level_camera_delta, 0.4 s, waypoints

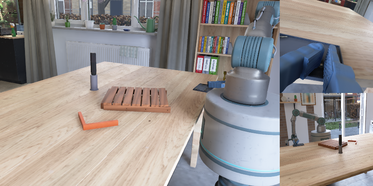R 434 384 1362, -84 18 51, 52 6 85, 6. Base. Camera 405, 1 32 95, 100 -3 0

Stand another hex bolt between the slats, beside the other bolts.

R500497500500500499501
